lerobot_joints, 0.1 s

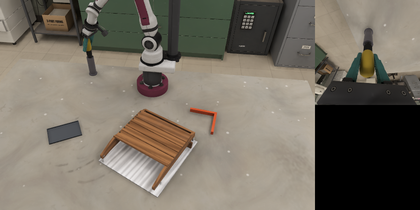R joints 100 8 128 -15 28 10, -80 -365 174, -12 -33 -94, 94 -34 0, 35. Camera 1177 185 997, -72 -10 -69, -13 99 0
{"j1.pos": 100.1, "j2.pos": 8.5, "j3.pos": 127.6, "j4.pos": -15.3, "j5.pos": 28.0, "j6.pos": 9.6, "grip.pos": 44}

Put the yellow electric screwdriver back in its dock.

{"j1.pos": 100.1, "j2.pos": 8.9, "j3.pos": 127.8, "j4.pos": -15.5, "j5.pos": 27.3, "j6.pos": 10.2, "grip.pos": 32}
